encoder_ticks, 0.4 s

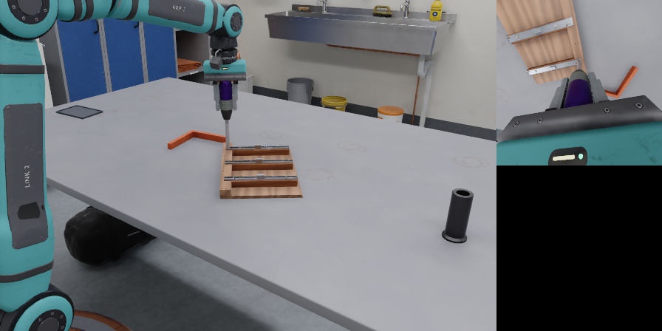R joints -20 5 99 -1 76 -38, 660 220 154, 0 -2 -100, -85 52 -1, 35. Base. Camera 40 -858 526, 49 77 -41, 84 -54 -1
1815,2100,3179,2039,2913,1619,35,0,0,2048

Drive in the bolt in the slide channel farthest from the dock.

1815,2103,3176,2042,2916,1618,0,0,0,2048
